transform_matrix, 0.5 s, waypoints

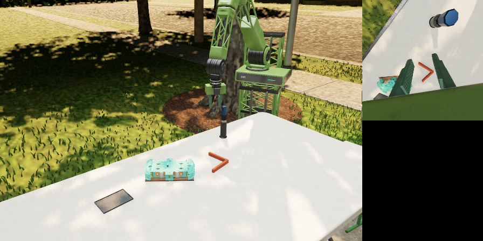R 763 -49 993, 0 0 -100, -59 81 0, 44. Base. Camera 2274 560 1641, -80 -44 -41, -47 88 -2
matrix: -0.806 -0.591 0.001 0.763 -0.591 0.806 0.000 -0.049 -0.001 -0.001 -1.000 0.993; gripper: 0.044
base: 0.000 0.000 0.000

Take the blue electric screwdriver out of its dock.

matrix: -0.806 -0.591 0.000 0.763 -0.591 0.806 0.000 -0.049 0.000 0.000 -1.000 0.993
base: -0.083 0.042 -0.028
